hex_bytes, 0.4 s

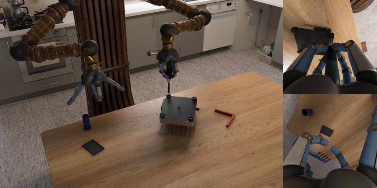R -265 773 1260, 0 100 0, 43 0 -90, 16, tips 0 -18 163, 146 0 157, 0 17 163, -144 0 160. L 131 787 1526, 2 100 0, -64 1 76, 22, tips 0 20 177, 13 -8 176, -13 -21 177, -26 12 177. Base. Camera 1832, -2 51 86, 100 4 0

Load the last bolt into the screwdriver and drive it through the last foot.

800800800800800800EB58008008008008008008008008008008008007FF80585E800800800F648008007F48008008008028017F4800800800800800800
